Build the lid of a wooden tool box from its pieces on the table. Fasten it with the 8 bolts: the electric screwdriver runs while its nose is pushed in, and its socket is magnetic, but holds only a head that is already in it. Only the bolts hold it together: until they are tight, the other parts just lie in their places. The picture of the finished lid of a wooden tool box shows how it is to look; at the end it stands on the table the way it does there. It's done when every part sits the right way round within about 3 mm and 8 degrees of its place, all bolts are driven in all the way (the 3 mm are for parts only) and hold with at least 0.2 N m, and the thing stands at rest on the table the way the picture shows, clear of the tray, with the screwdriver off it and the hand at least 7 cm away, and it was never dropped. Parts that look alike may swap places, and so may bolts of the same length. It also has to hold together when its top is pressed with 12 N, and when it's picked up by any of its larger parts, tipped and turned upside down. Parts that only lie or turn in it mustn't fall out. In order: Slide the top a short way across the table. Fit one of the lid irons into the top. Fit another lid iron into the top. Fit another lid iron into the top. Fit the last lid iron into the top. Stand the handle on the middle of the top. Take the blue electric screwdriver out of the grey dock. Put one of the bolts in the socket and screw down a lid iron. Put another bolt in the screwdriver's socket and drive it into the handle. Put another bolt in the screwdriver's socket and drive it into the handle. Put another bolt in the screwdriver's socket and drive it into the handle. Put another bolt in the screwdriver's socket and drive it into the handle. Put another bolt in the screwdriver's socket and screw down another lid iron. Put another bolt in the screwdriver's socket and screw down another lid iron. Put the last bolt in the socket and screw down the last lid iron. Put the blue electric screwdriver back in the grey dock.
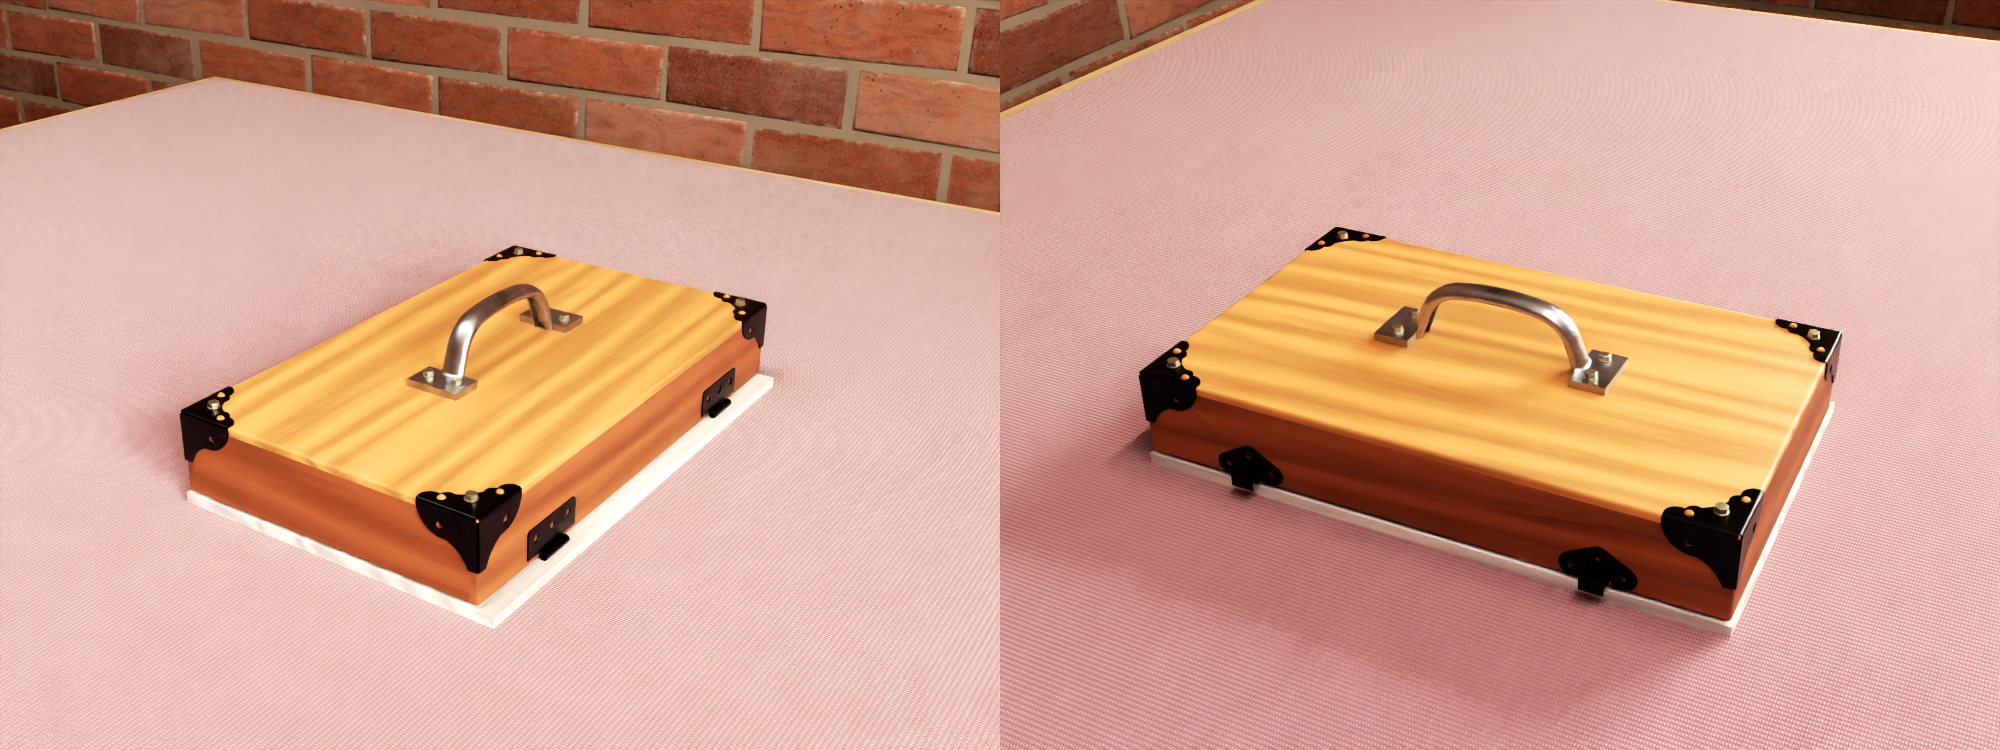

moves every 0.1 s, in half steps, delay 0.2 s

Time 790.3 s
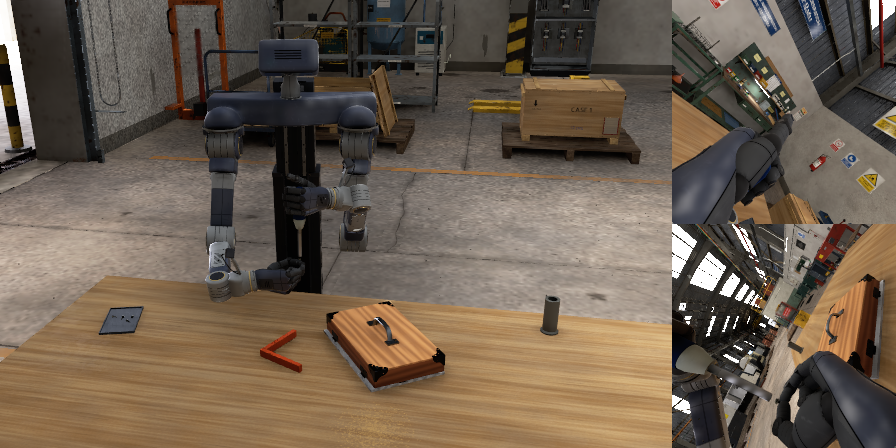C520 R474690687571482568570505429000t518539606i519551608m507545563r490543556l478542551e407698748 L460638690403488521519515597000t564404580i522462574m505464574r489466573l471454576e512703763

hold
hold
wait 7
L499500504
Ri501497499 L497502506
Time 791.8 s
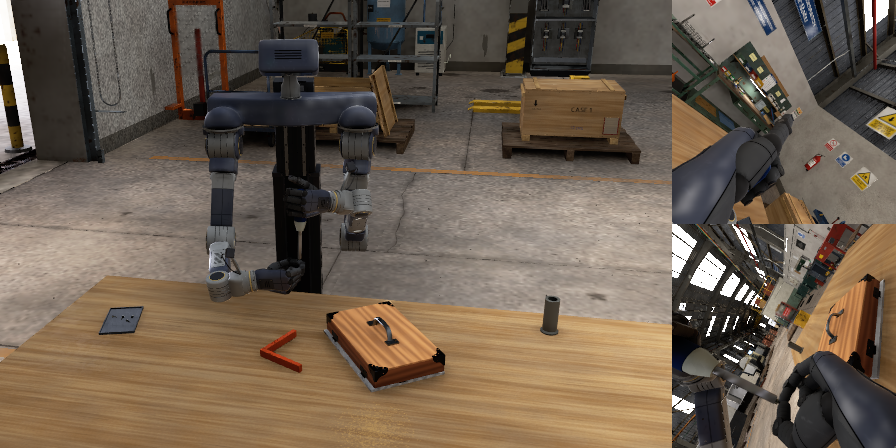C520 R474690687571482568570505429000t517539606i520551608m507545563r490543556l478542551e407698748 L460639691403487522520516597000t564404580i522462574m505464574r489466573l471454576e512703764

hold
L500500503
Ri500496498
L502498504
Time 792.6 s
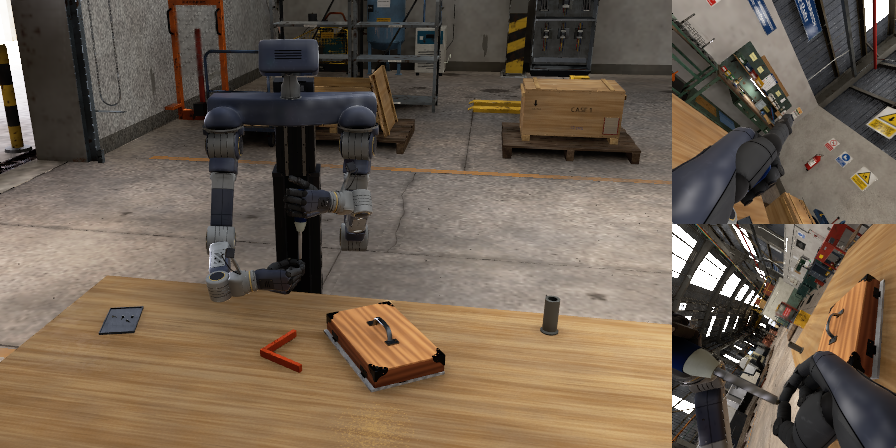C520 R474690687571482568570505429000t517539605i519551608m507545563r490543556l478542551e407698748 L460640691403487522520516597000t564404580i522462574m505464574r489466573l471454576e512703764

L499498501
hold
L500498500
hold
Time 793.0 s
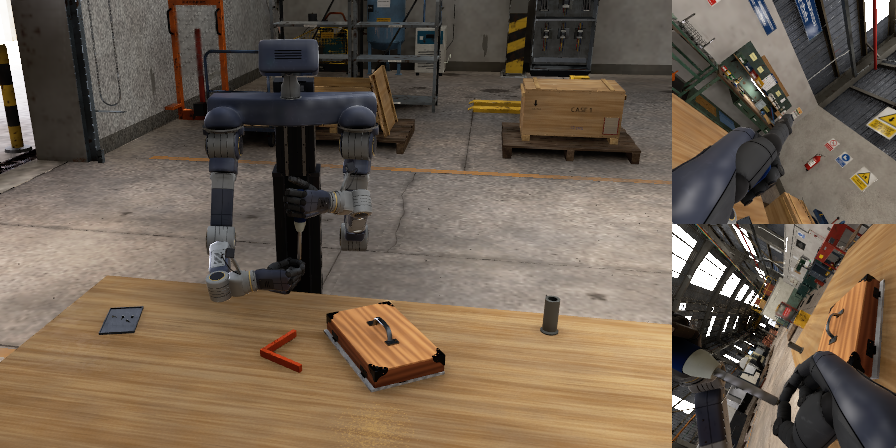C520 R474690687571482568570505429000t517539605i519551608m507545563r490543556l478542551e407698748 L460640691403487522520515597000t564404580i522462574m505464574r489466573l471454576e512703764

L503498503
L502498504
hold
hold
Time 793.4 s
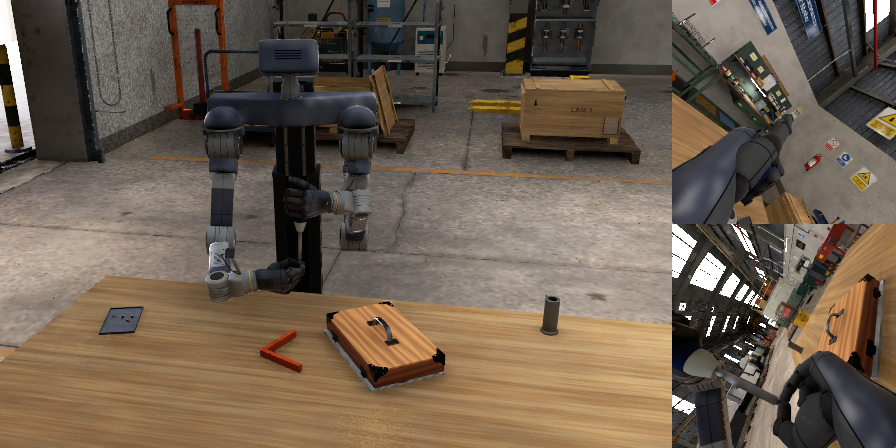C520 R474690687571482568570505429000t517539605i519551608m507545563r490543556l478542551e407698748 L460640691403487522520515597000t564404580i522462574m505464574r489466573l471454576e512703764

L497500503
hold
hold
L500498503
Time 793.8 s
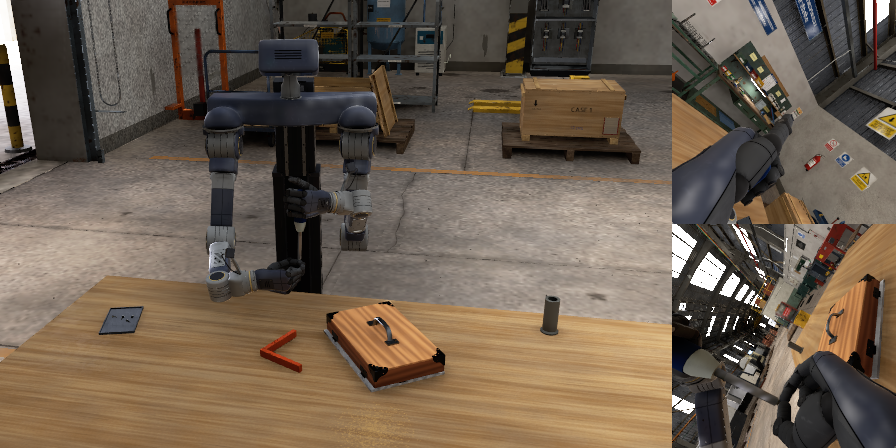C520 R474690687571482568570505429000t517539605i519551608m507545563r490543556l478542551e407698748 L460640691403487522520515597000t564404580i522462574m505464574r489466573l471454576e512703764

Rt502504498
hold
hold
Rt501505497
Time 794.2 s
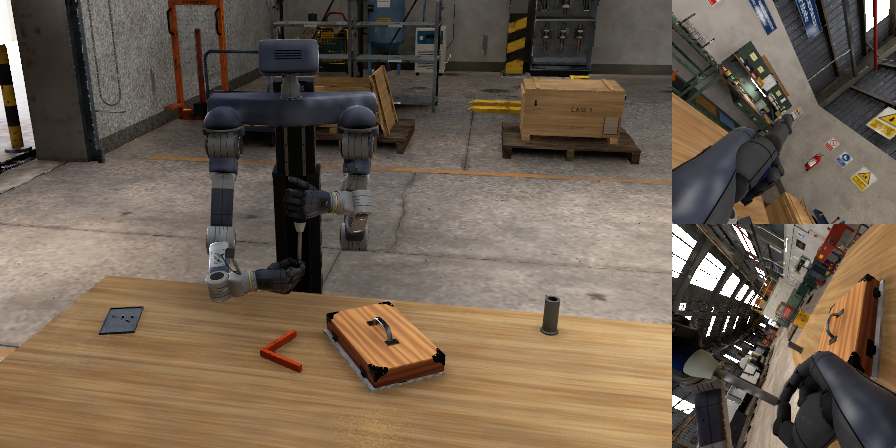C520 R474690687571482568570505429000t518539606i519551608m507545563r490543556l478542551e407698748 L460640691403487522520515597000t564404580i522462574m505464574r489466573l471454576e512703764

hold
L500494503
L500486503
L500478503
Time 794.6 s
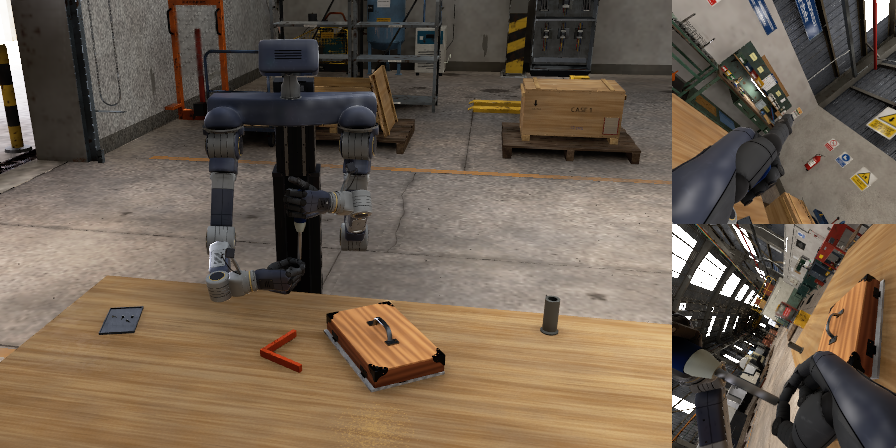C520 R474690687571482568570505429000t518539606i519551608m507545563r490543556l478542551e407698748 L460640691403487522520515597000t564404580i522462574m505464574r489466573l471454576e512703764

L501476501
Ri501495497 L501482501
Rt500504499i501496497
L500496503
